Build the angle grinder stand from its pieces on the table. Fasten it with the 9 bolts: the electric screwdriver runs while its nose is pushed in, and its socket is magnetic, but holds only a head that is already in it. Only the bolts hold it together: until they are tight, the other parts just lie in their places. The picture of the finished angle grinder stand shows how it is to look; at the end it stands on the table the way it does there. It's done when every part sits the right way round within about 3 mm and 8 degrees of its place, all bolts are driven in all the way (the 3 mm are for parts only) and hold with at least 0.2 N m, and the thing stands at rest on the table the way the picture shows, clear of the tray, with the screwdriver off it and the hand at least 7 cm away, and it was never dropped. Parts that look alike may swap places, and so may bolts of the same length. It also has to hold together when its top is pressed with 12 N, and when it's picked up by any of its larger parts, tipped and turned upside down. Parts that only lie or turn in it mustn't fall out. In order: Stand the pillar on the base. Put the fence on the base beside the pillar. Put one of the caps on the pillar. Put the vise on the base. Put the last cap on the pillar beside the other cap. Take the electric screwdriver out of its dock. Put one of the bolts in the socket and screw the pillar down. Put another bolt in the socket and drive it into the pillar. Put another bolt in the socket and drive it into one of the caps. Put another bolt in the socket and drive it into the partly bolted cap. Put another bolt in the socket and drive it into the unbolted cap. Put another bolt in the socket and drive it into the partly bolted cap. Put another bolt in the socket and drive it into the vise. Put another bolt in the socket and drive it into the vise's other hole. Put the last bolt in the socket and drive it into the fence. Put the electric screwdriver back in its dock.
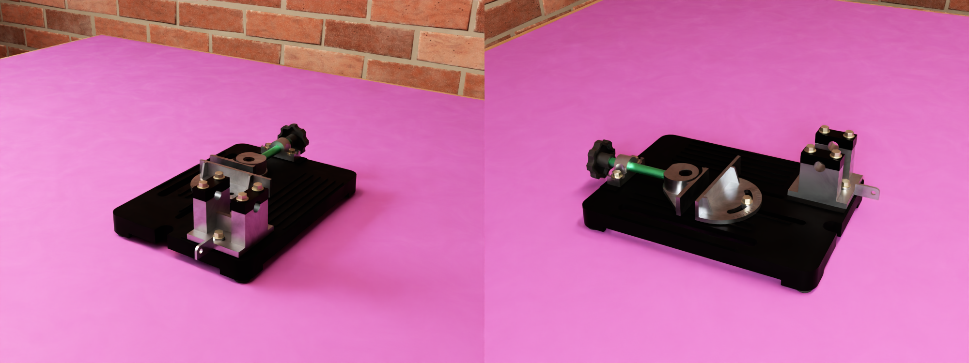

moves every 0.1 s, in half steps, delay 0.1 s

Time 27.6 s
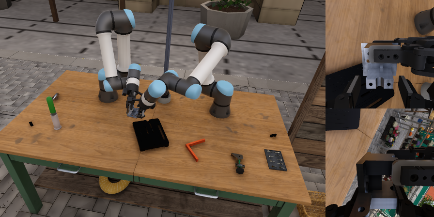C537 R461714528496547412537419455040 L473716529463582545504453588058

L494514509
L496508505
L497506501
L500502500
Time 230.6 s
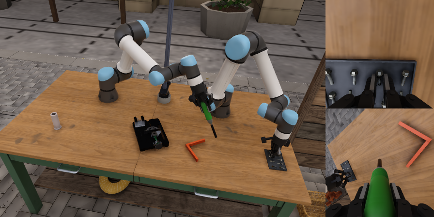C537 R568701518541587471430550551033 L669762494499600500513500599010

hold
L500500500500500500500
hold
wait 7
L500496500
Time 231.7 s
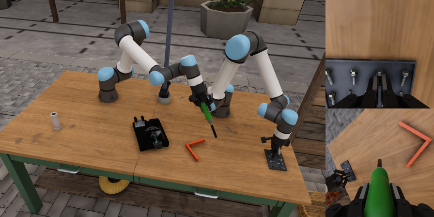C537 R568701518541587471430550551033 L669762494499600500512500599004

L500486500
L502476501
L501468498
L499466497
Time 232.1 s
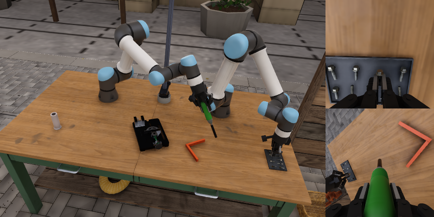C537 R568701518541587471430550551033 L669758494500600499512501599004

L498474499
L500484500
L500494500
hold
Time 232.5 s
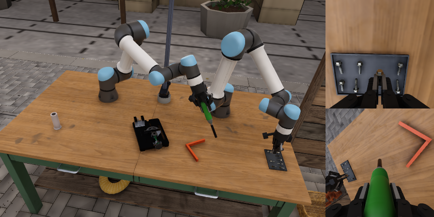C537 R568701518541587471430550551033 L669754494499600500512500599004

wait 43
L494498500502502501500
L480496503505504504500
L458494507507508509500
L437492507510512517500
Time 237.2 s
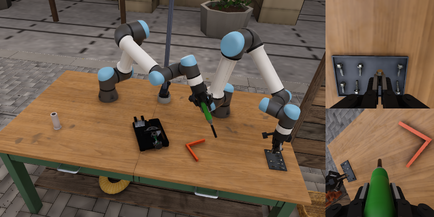C537 R568701518541587471430550551033 L666753494497600502514498599004

L420492507513514522500
L406492508515516528500
L398490507518518531500
L396488508516518535500
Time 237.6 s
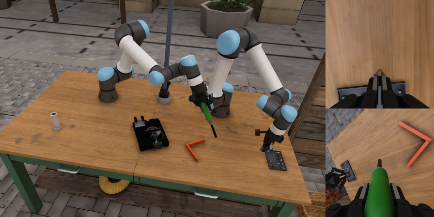C537 R568701518540587471430550551033 L651752496485598511524493597004

L395488509516518536500
L396484508516518536500
L398484507516518536500
L398486507513516538500
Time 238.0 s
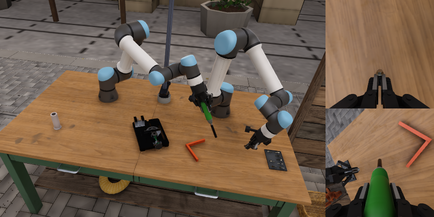C537 R568701518540587471430550551033 L628749498464590526540490591004

L401488505513514538500
L405492507511512537500
L411494507508512533500
L424494506506510528500
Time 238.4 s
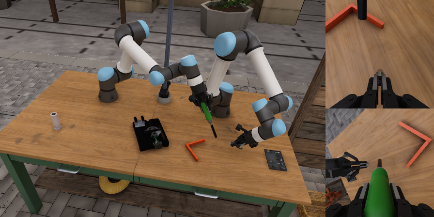C537 R568701518540587471430550551033 L607746499447576538552493585004

L441494502504506521500
L459494501503504514500
L471496501503502510500
L480496503501502509500
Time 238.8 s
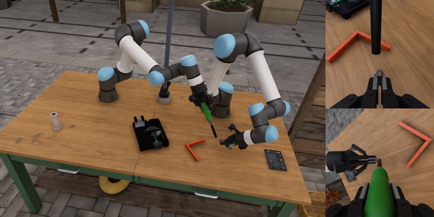C537 R568701518540587471430550551033 L593745500438565545558499581004

L486498503
hold
hold
hold
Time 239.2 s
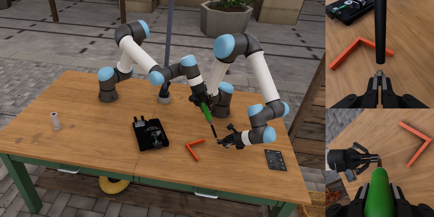C537 R568701518541587471430550551033 L590744501437563545559501581004

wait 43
L497496501
L495490507
L494488509
L495490507
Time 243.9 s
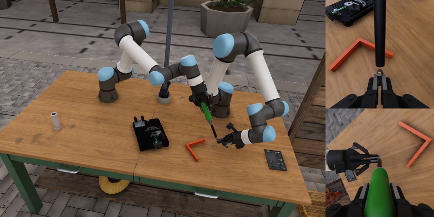C537 R568701518541587471430550551033 L590743502437563545558501581004

L497492503
L499494502
L497492503
L494490504
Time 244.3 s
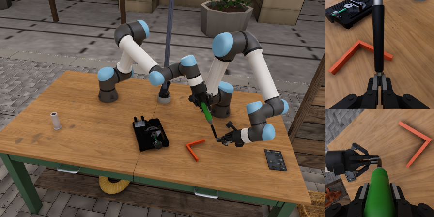C537 R568701518541587471430550551033 L589741502437563545558501581004

L494488504
L494490504
R501504498497494501500 L494492504
R501506498491484505500 L497494503501500503500
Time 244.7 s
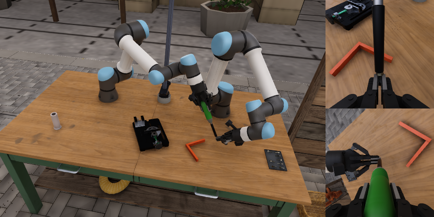C537 R568700518541586471429550550033 L588740503437563545559501581004

R501506498489478506500
R501502498488478508500
R501502498491482507500
R501504498
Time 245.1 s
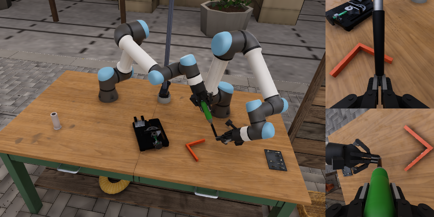C537 R568700518541586471420549535033 L588740503436563545558501581004

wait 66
R501504498
hold
hold
hold
hold
hold
hold
hold
hold
hold
hold
L497498501500500500514
L497498501500500500511
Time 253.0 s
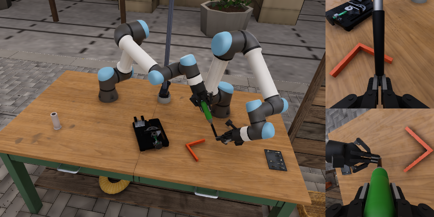C537 R567700518541586471419549532033 L588740503436563545558501581004

hold
hold
hold
hold
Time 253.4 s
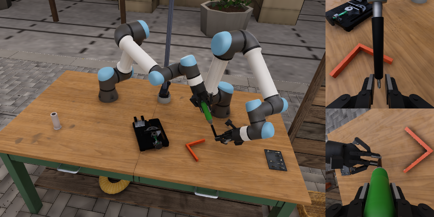C537 R568701518541586471419549533033 L588740503437563545558501581017

R499494502 L503500499
R497488503 L506496496
R491478505 L509492493
R483466510 L512486492
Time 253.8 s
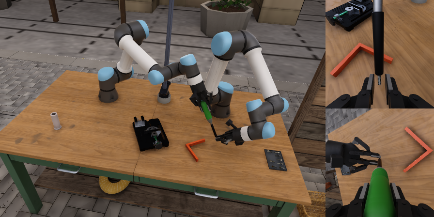C537 R567699518541586471419549533033 L589739502436563545558501581017

R470458516501502503500 L517482490
R449456520506502507500 L525476482499500497500
R430462524509504510500 L537478478499498493500
R415468528511506511500 L552484478497496486500
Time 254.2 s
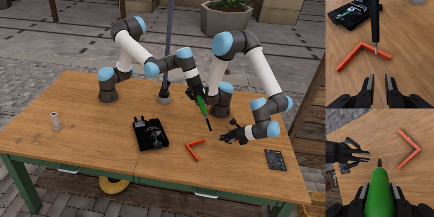C537 R556691523537589473418545536033 L595734499438565544558500582017

R404478530513506512500 L564496480495494481500
R397486530513506512500 L570506481492492477500
R396492529512506513500 L574514482493492475494
R397492530511506515500 L576518483492492473500
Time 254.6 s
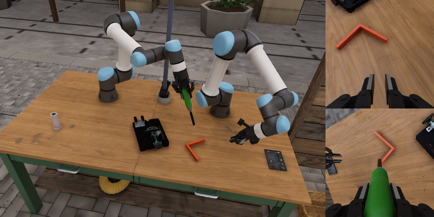C537 R535687529529594479417535543033 L609735494446576537553496585014

R396492529512506513500 L580522483490492472500
R393494530512506513500 L580526485490490472500
R391494530511506515500 L576530487490490472500
R391492530511508515500 L576528487488490471500
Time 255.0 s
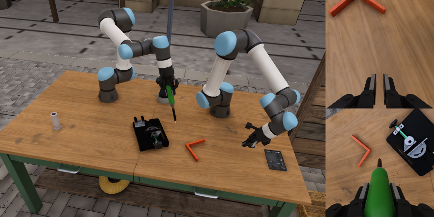C537 R512686536519597486416524549033 L627740491460587528545492589011

R394494528511508515500 L574526487485490472500
R396498529511506515500 L576526487485490472500
R397502530511506515500 L578526488487490473500
R397508530511506515500 L575526489487490473500
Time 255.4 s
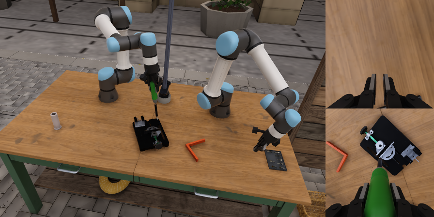C537 R493686542510599492417513554033 L641745488473595518538493592011

R406522529509506514500 L574528489486490475500
R429544521508506512500 L574528489486490477500
R452558513507504509500 L571526490487490478500
R475558507504502506500 L561522492489490480500
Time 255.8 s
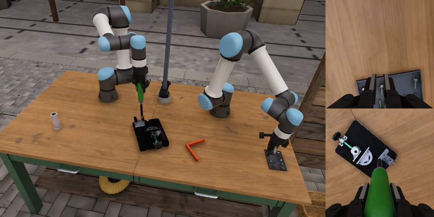C537 R474695548501600499418501558033 L659751485490599506529497596011

R492548503 L550518494490492483500
R500534500 L537512493492496488500
R501520498 L525508497495498491500
R500516500 L513504499
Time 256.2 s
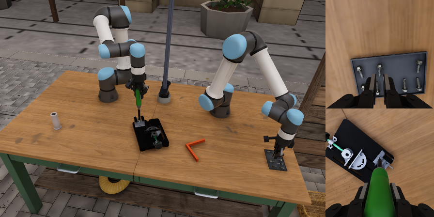C537 R473703548500600500419500558033 L668754484499600500525500597011

R500512500
hold
hold
hold
hold
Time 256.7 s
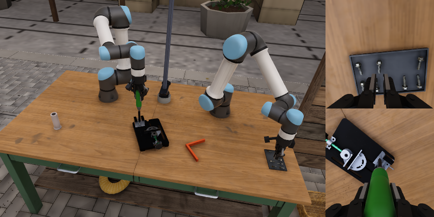C537 R473705548500600500419500558033 L668754484500600500525500597011

hold
hold
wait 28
R501504503
R501508503
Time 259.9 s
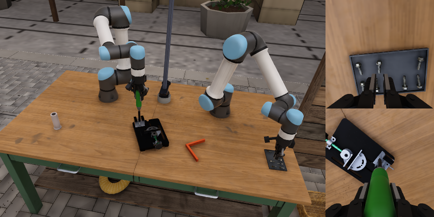C537 R473705548500600500419500558033 L668754484500600500525500597011

R501508503
R502506501
R500504500
R500506500
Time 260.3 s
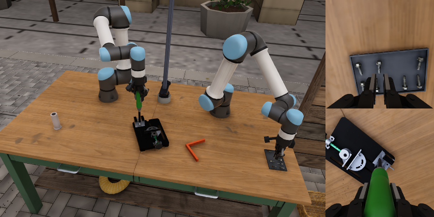C537 R474707548500600500419500558033 L668754484500600500525500597011

R500506500
R500508500
R500508500
R500508500
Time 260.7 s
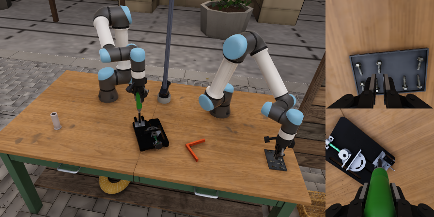C537 R473709548500600500419500558033 L668754484500600500525500597011

R500506500
R500504500
R501504498
R501504498
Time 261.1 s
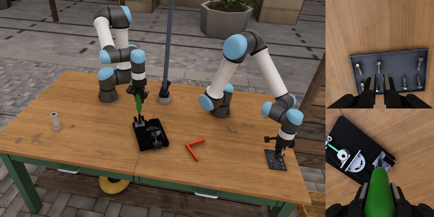C537 R473710548500600500419500558033 L668754484500600500525500597011

R500504500
R500504500
R500504500
R500498500
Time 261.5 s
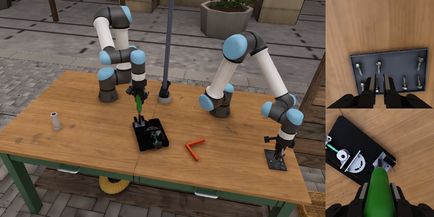C537 R474712548500600500419500558033 L668754484500600500525500597011

hold
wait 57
R500502500
R500506500
R500510500
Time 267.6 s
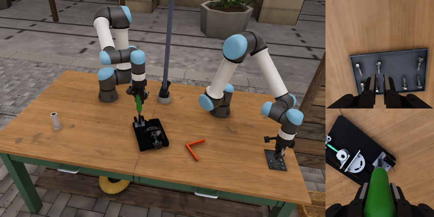C537 R474712548500600500419500558033 L668754484500600500525500597011

hold
hold
hold
hold
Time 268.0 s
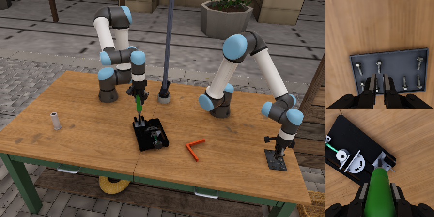C537 R474712548500600500419500558033 L668754484500600500525500597011

hold
hold
R500506500
R500508500 L500502500
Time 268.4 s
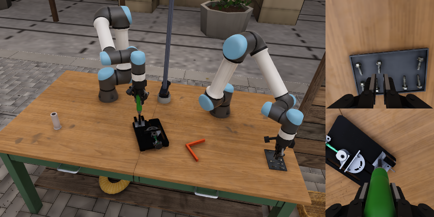C537 R474712548500600500419500558033 L668754484500600500525500597011

L498508499
L497516501
R500508500 L498524499
L501526498500498500500
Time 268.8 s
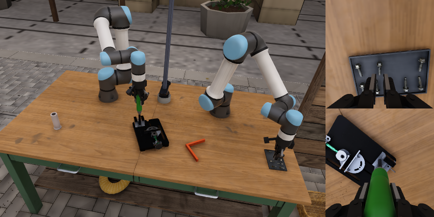C537 R474712548500600500419500558033 L668757484500600500525500597011

L500522500
L502518501
R500508500 L502512501
L500508500
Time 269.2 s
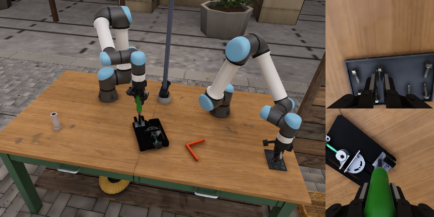C537 R474713548500600500419500558033 L668761484500600500524500597011

L500504500
L500504500
R500508500
hold
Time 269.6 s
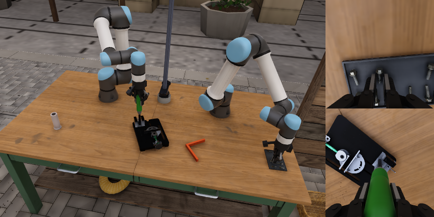C537 R474713548500600500419500558033 L668762484500600500524500597011

R499508502 L500500500500500500489
hold
R500508500 L501500498
hold
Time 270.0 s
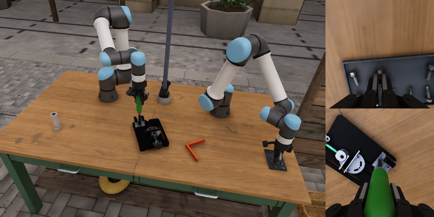C537 R474713548500600500419500558033 L668762484500600500524500597004

R500508500
hold
hold
R500508500
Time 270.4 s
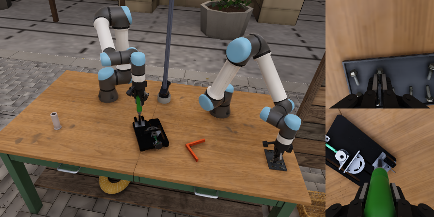C537 R474714548500600500419500558033 L668762484500600500524500597004

hold
hold
hold
R500508500 L500492500
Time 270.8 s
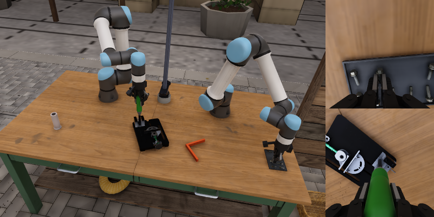C537 R474714548500600500419500558033 L668762484500600500524500597004

L497480501
L499470502
L500466500
R500508500 L500468500
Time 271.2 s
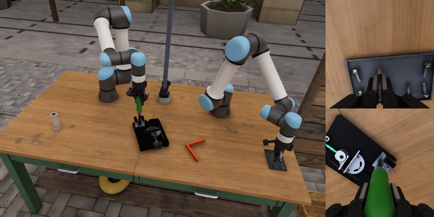C537 R474714548500600500419500558033 L668757484500600500524500597004

L500476500
L500486500
hold
hold
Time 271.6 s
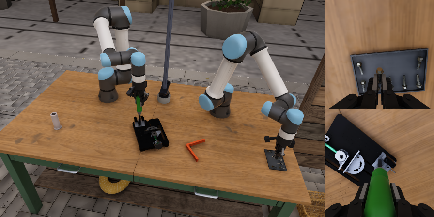C537 R474714548500600500419500558033 L668753484500600500524500597004

R500508500
hold
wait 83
R499504502 L495500502501502503500
R499496502 L483498504503504503500
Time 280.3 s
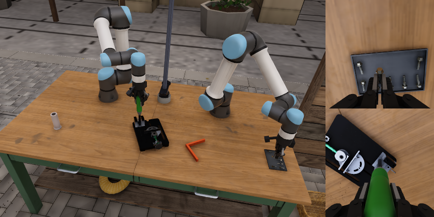C537 R474714548500600500419500558033 L668753484499600500524500597004

R499482502 L467494506506504507500
R499468502 L455492510508506512500
R499444502 L444492512509508514500
R503426499 L434494514511510520500
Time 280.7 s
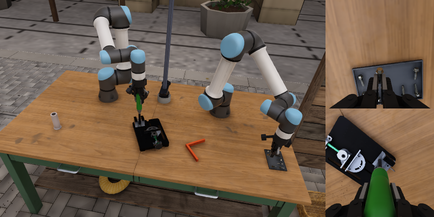C537 R473707549500600499419501558033 L659752486492600506529497596004

R525426491498500495500 L429494517513510522500
R559438481495500491500 L424490517514510523500
R584456473492500488500 L422490516514510525500
R595472472490500487500 L424490517514510525500
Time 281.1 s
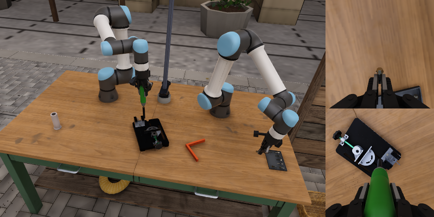C537 R484694545505600496419507558033 L643750490478596516537493593004

R601482469491500486500 L422490516513510527500
R601488469491500486500 L422490516513510527500
R601492467491500486500 L420492515515510528500
R601494469491500486500 L423492514512510529500
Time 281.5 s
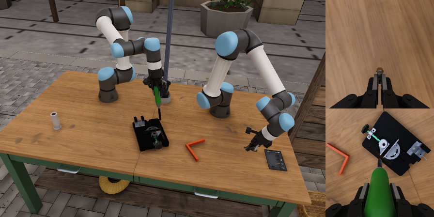C537 R506691538514598489420518557033 L626748493462588528545491589004

R601496469491500486500 L421490514512510529500
R601498469489500485500 L421488514510508528500
R599500469489500485500 L423488514511508526500
R600498471489500485500 L429490517509508525500
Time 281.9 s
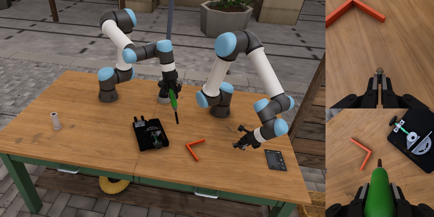C537 R525691532522596483422528556033 L611746496450579536552494585004

R600498471491500484500 L436492515508506523500
R600500471491500486500 L446492511507504520500
R599506469489500485500 L456494508504504517500
R597510468489500485500 L465496507503502514500
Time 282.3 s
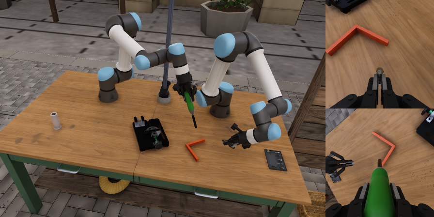C537 R549692525532592476426540553033 L596744500440567544557498582004

R586518468491500486500 L474498505503502510500
R575522474492498488500 L483498504501502507500
R554526479493500491500 L488500502
R534526486496500494500 L488500502501500503500
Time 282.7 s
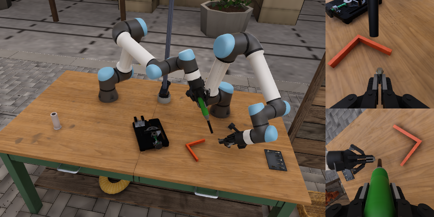C537 R565697519539588472429548551033 L592743501437564545558500581004

R518522492498500495500 L491498501501500503500
R509514495
R503508497
hold
